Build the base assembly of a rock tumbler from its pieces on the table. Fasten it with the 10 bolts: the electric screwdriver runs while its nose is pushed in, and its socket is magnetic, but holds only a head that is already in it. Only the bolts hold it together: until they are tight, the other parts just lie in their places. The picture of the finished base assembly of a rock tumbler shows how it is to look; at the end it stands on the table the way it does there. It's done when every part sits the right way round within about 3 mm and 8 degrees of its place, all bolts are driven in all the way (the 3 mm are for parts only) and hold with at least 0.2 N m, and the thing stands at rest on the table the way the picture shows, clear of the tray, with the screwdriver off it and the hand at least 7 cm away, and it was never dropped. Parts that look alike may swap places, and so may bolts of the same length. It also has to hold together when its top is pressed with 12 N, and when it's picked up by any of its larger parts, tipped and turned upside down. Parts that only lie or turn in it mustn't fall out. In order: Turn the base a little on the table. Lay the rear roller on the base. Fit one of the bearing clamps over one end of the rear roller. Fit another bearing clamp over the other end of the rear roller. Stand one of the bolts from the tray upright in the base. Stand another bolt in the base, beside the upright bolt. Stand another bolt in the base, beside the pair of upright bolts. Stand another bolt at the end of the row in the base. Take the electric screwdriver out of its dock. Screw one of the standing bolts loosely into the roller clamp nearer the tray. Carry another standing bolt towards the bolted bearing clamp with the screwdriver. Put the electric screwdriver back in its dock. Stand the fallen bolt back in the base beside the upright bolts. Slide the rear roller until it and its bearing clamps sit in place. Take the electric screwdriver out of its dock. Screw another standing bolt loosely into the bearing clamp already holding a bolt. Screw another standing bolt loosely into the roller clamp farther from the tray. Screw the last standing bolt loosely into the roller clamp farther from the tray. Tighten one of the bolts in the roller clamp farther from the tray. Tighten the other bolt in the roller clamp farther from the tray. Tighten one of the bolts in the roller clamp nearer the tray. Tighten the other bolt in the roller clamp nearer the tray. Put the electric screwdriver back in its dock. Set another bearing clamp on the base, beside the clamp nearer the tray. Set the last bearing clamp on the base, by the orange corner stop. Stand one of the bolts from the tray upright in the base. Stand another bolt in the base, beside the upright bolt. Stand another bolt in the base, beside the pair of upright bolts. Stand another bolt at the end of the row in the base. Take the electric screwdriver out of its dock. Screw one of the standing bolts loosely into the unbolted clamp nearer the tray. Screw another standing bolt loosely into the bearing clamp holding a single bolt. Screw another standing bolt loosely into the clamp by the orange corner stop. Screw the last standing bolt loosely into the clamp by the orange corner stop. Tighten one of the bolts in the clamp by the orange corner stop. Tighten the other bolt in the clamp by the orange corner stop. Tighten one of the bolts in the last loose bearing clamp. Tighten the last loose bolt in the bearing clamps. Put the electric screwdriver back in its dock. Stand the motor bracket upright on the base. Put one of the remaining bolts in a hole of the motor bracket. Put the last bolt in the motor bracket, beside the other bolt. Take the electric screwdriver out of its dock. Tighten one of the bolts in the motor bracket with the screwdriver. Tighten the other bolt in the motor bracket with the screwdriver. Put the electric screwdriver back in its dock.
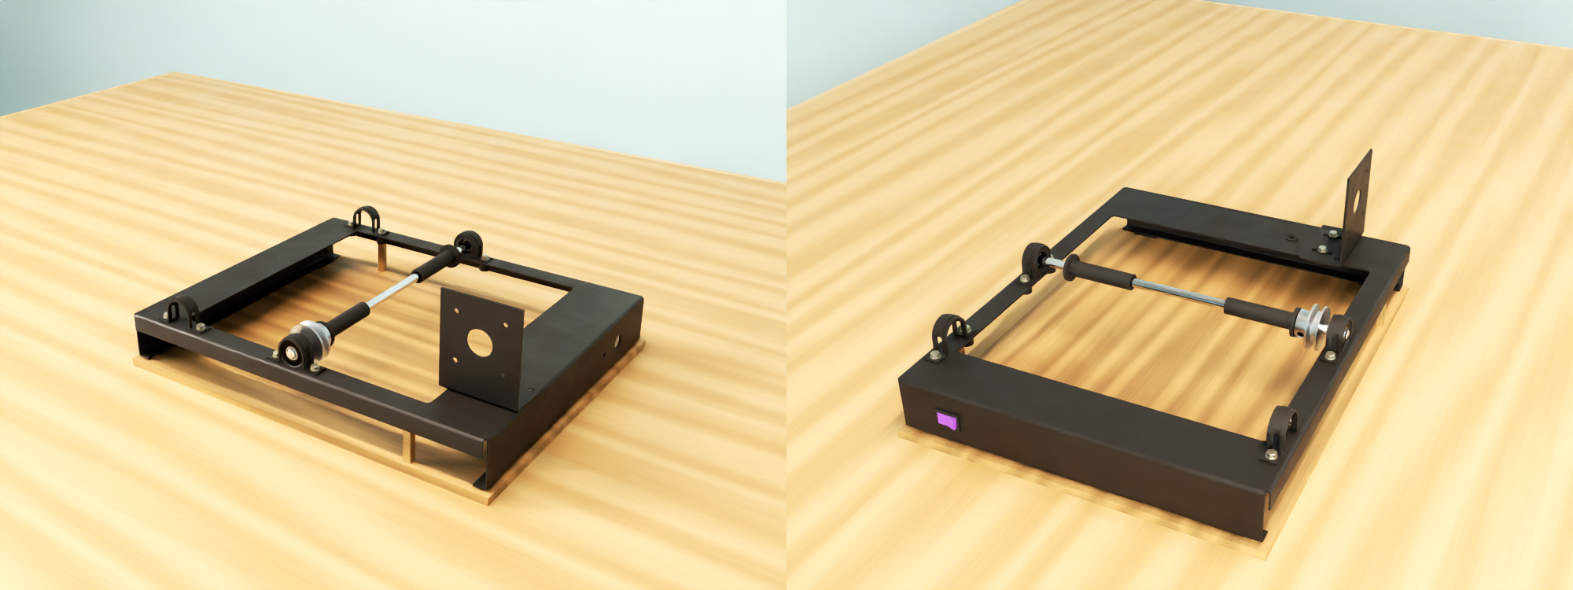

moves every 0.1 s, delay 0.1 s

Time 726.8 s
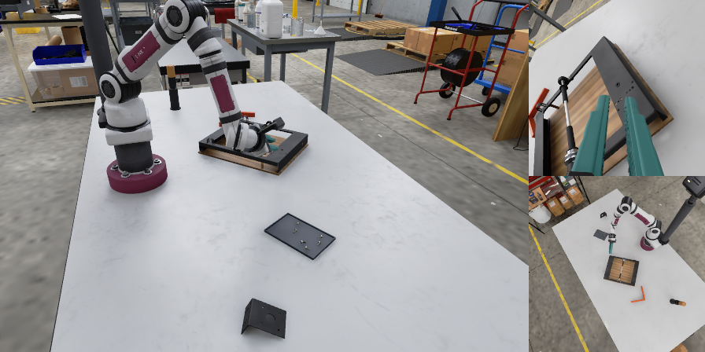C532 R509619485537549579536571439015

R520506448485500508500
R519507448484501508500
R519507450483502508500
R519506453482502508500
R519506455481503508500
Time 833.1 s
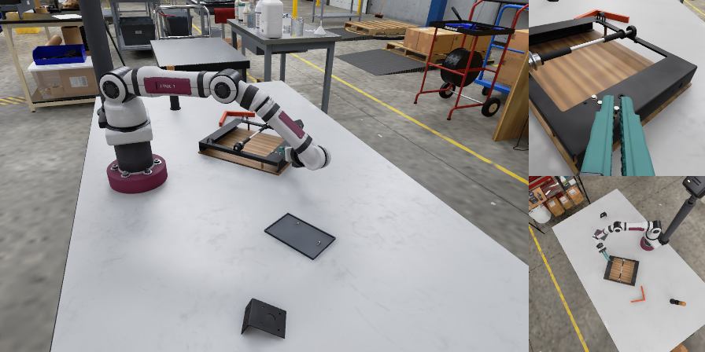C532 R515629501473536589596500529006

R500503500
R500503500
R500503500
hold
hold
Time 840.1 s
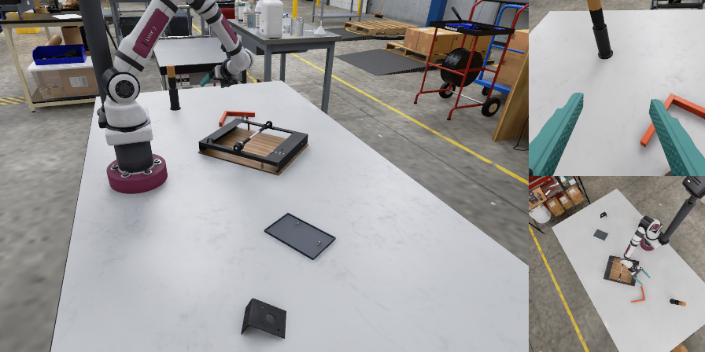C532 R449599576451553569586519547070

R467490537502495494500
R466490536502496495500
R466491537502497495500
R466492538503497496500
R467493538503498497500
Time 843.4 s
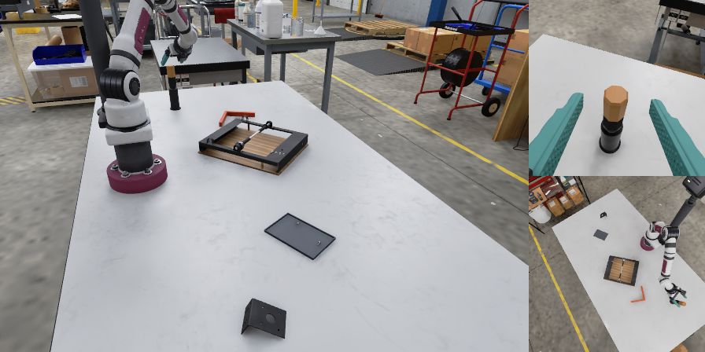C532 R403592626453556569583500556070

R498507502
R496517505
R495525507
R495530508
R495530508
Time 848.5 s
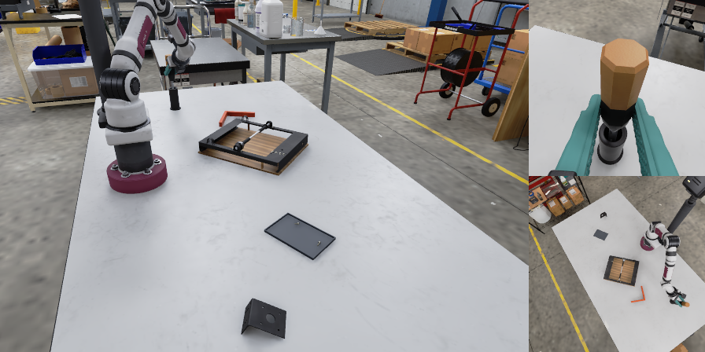C532 R399603632454556569583500556030

R508451493502499499500
R514455485503499499500
R521462476504499498500
R526469470504498498500
R529476467502498498500
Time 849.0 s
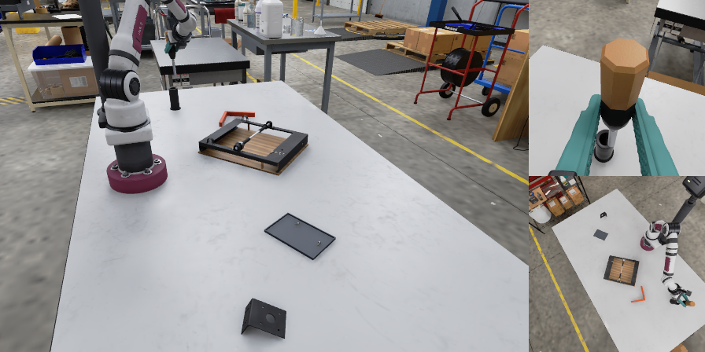C532 R405579626455554571583496556030

R532482465501499498500
R534487463500500498500
R535492462499500498500
R535496460498501499500
R535499460498501499500
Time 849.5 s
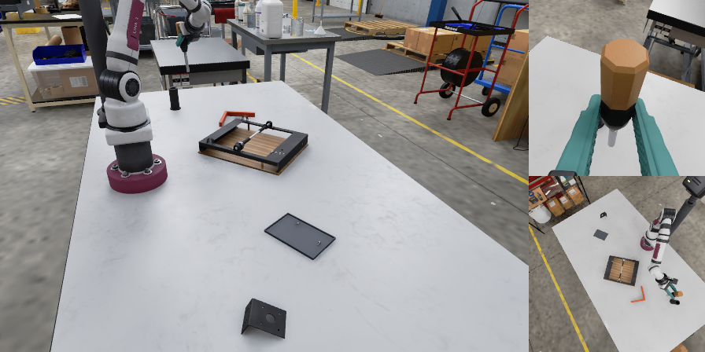C532 R422570607456554572582492557030

R535502462497502500500
R536503463497503500500
R538503463497503500500
R538502462498503501500
R536503461498504502500
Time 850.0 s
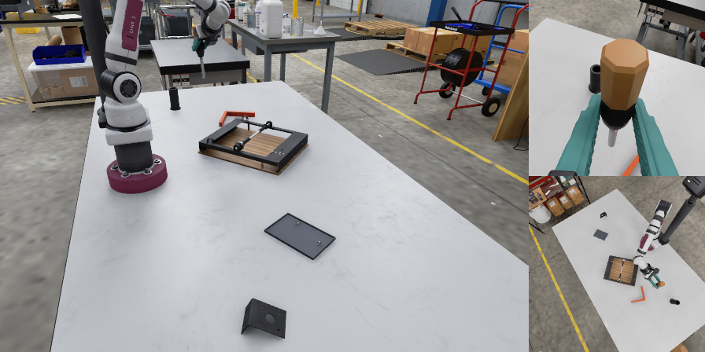C532 R441570587459557571584493554030

R535503459498505502500
R535503460498505501500
R535504461498505502500
R535504462499505502500
R535504462499505502500
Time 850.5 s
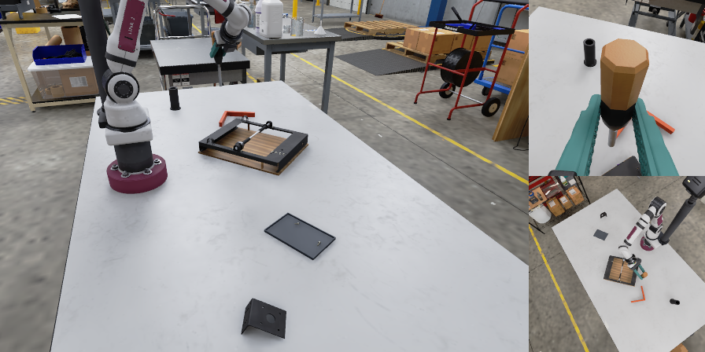C532 R458571568463558573588497547030

R536504460500505502500
R537503459500504501500
R536504460500504501500
R535504461500504501500
R535503461500504500500
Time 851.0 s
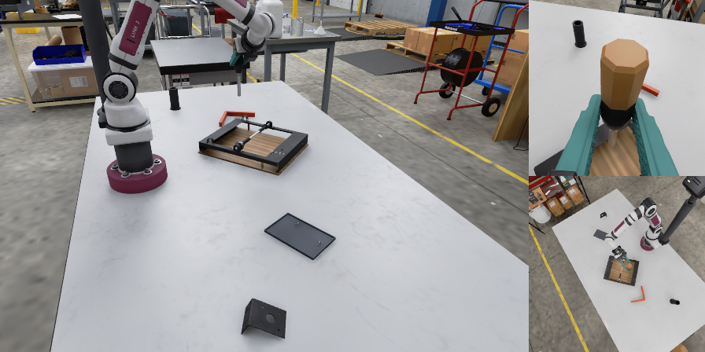C532 R479573545468557576592501539030

R535503461501503499500
R535505463501503498500
R535506463
R534509460500502499500
R533513460500502499500
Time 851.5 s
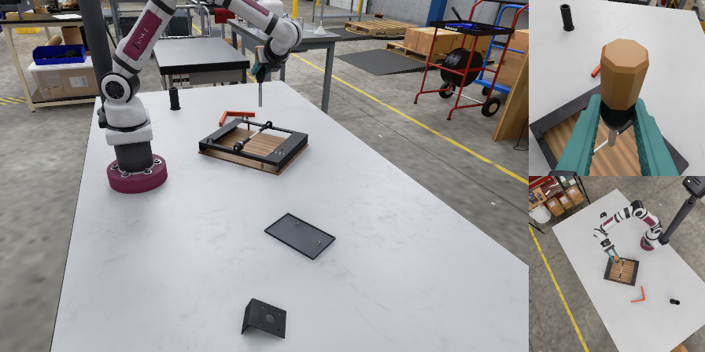C532 R497575524472556578594500534030

R533518463
R531523467
R526527471
R521528476501502500500
R517526483
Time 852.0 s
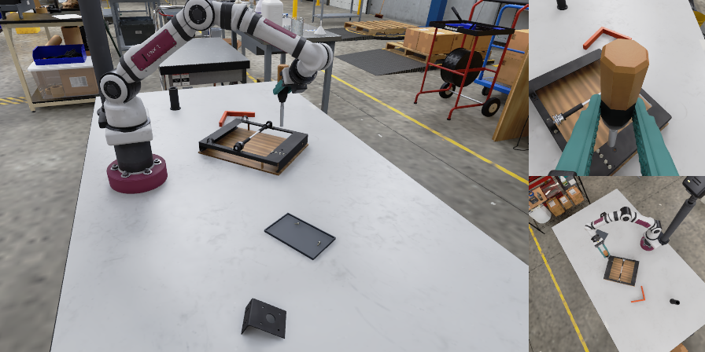C532 R513585506473557578594500533030

R513522488
R510518491500500500500
R507513494
R503507497
hold
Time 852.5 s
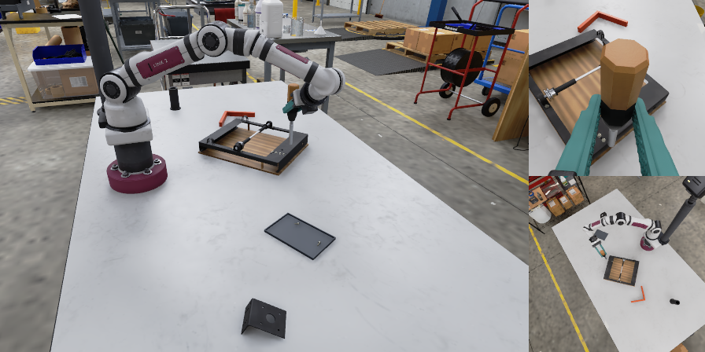C532 R520596499473556578595500532030

R500500500
hold
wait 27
R498503501
R494508503
R492512505
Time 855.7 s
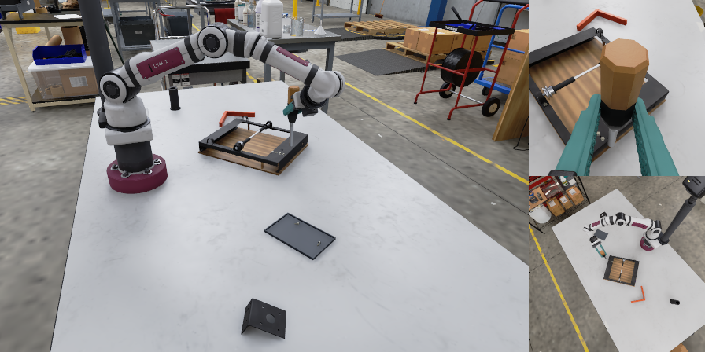C532 R520597499474556578595500532030

R492512505
R493510504
R494508503500500500500
R495507503
R496505502
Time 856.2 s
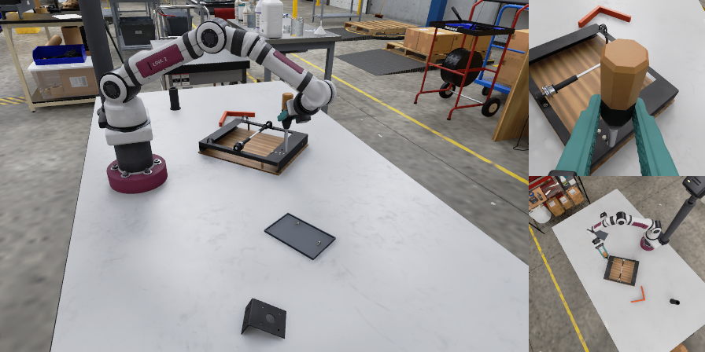C532 R516603502474556579595500532030

R498503501
hold
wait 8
R500500500
hold
R500501500
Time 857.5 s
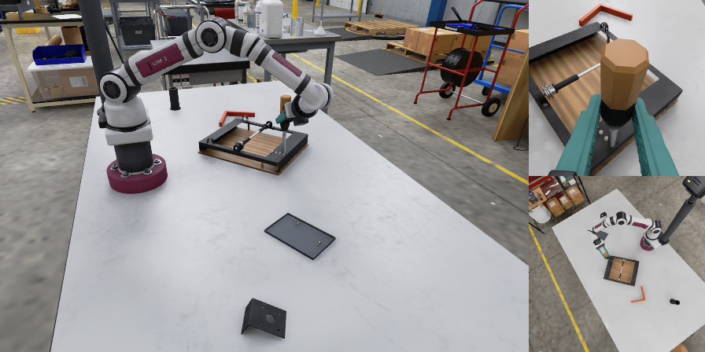C532 R515605502474556579595500532030

hold
R500501500
hold
hold
R501500500
R501501500
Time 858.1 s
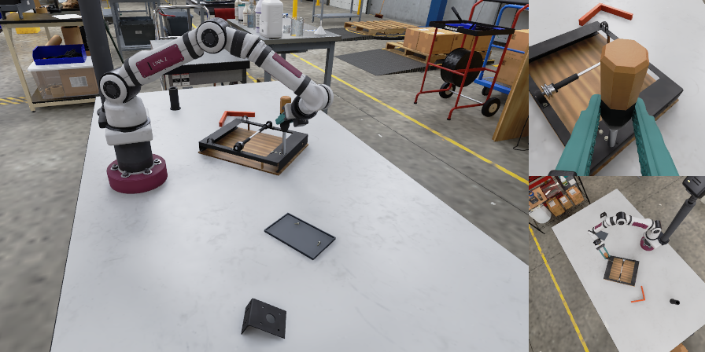C532 R515605502474556579595500532030

R500501501
R499501501
hold
R499501500
hold
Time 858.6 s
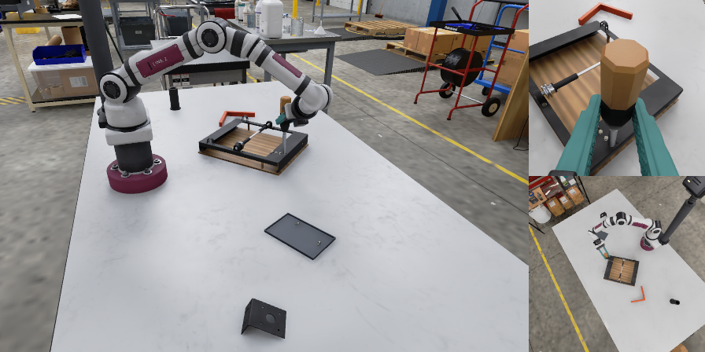C532 R515606502474556579595500532030

hold
R500500499
hold
hold
R500501500
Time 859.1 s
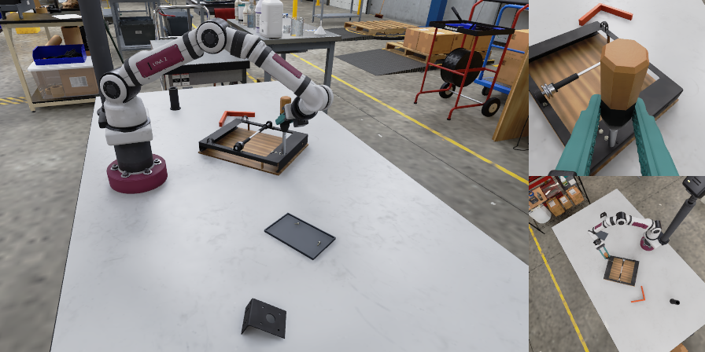C532 R515606502474556579595500532030

R500501501
R500500501
hold
hold
hold
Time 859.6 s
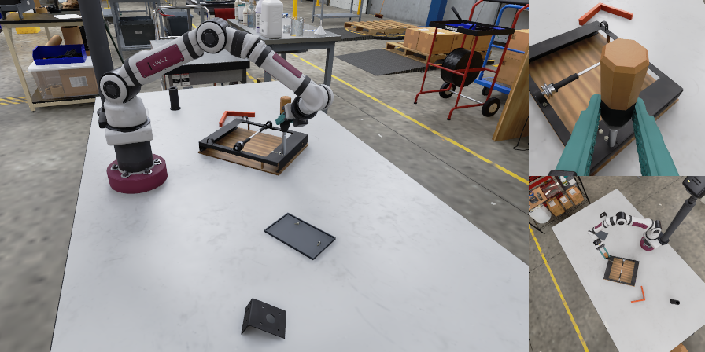C532 R515606502474556579595500532030

hold
hold
hold
hold
hold
hold
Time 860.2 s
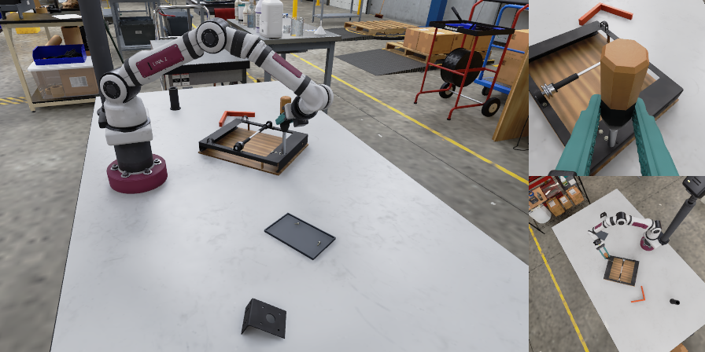C532 R515606502474556579595500532030

hold
hold
R500502500
hold
R500502500
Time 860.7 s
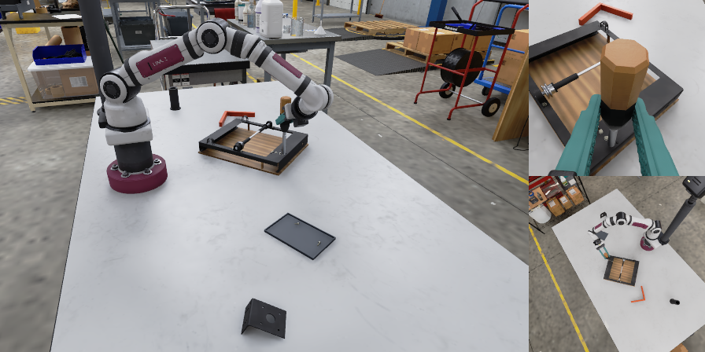C532 R515606502474556579595500532030

R500503500
hold
hold
hold
R500502501
